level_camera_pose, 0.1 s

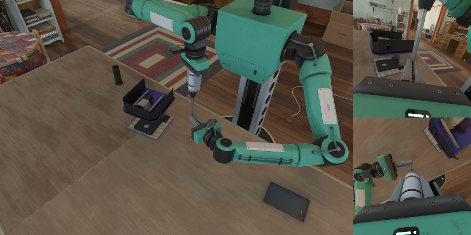R 52 553 730, 0 100 0, -48 0 88, 36. L 54 715 720, -48 6 87, 88 0 48, 3. Base. Camera 883, -1 70 71, 100 2 0
R513638433500600500452500588036 L514679430452506587588500548003 B500500500

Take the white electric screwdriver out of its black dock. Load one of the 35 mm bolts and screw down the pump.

R513638433500600500452500588026 L513679430452506587588500548017
